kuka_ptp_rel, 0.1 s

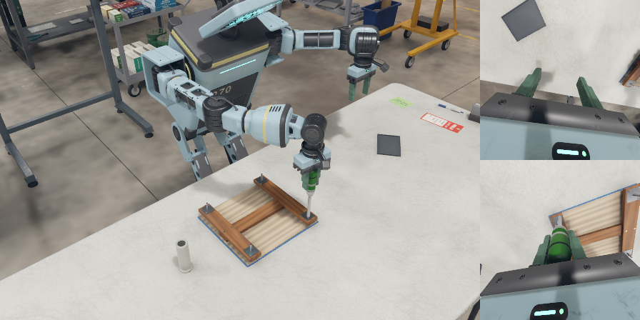R joints 114 6 -87 41 -93 92 -138, 661 -105 199, 0 0 -100, -12 -99 0, 31. L joints 106 60 -63 106 92 -109 47, 472 338 280, 0 -1 -100, 1 -100 1, 70. Torso joints 426. Base. Camera 1406 -919 1122, -65 47 -60, 61 79 -4

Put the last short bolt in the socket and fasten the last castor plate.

R: PTP_REL {A1 0.01, A2 0.13, A3 0.01, A4 0.28, A5 0.00, A6 0.01, A7 0.15}
R: GRIP(0.0)
L: PTP_REL {A1 -0.02, A2 0.10, A3 0.12, A4 0.12, A5 -0.07, A6 -0.17, A7 -0.17}
